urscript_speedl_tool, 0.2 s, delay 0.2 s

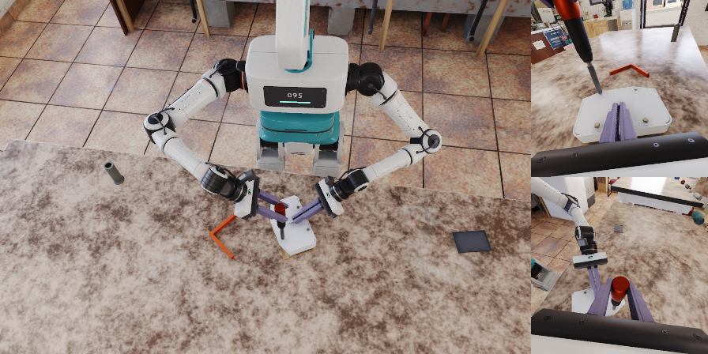R -29 1151 600, 72 69 -5, -8 0 -100, 34. L 13 1343 672, -81 52 -27, -32 0 95, 4. Base. Camera 2176, -6 84 54, 100 7 0

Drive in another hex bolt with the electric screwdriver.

speedl(in_tool([-0.002, -0.003, 0.003, 0.00, 0.00, 0.00]), a=5) # right
rq_move(206) # right
speedl(in_tool([0.000, 0.000, 0.000, 0.00, 0.00, 0.00]), a=5) # left
rq_move(241) # left
set_base([0.000, 0.000, 0.00])
